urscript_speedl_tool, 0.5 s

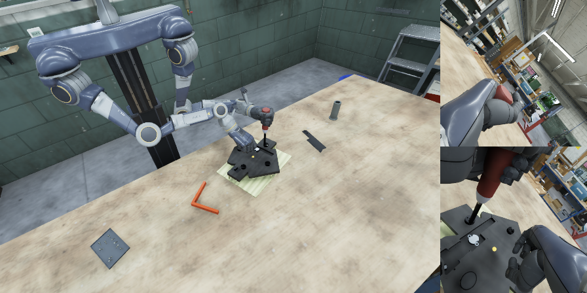R 35 712 716, 0 100 0, 87 0 -50, 1, tips 18 35 106, 18 59 108, 6 43 74, -10 40 66, -21 39 59. L 132 568 735, -7 -9 -99, -99 10 6, 0, tips 37 -65 102, 20 -34 73, 6 -33 72, -9 -29 67, -20 -28 66. Base. Camera 829, -8 68 73, 99 12 0

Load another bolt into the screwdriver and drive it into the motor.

speedl(in_tool([0.000, 0.000, 0.000, 0.00, 0.00, 0.00]), a=5) # right
rq_move(253) # right
set_thumb([0.000, 0.000, 0.000]) # right
set_index([0.000, 0.000, 0.000]) # right
set_middle([0.000, 0.000, 0.000]) # right
set_ring([0.000, 0.000, 0.000]) # right
set_little([0.000, 0.000, 0.000]) # right
speedl(in_tool([0.000, 0.000, 0.000, 0.00, 0.00, 0.00]), a=5) # left
rq_move(254) # left
set_thumb([0.000, 0.000, 0.000]) # left
set_index([0.000, 0.000, 0.000]) # left
set_middle([0.000, 0.000, 0.000]) # left
set_ring([0.000, 0.000, 0.000]) # left
set_little([0.000, 0.000, 0.000]) # left
set_base([0.000, 0.000, 0.000])
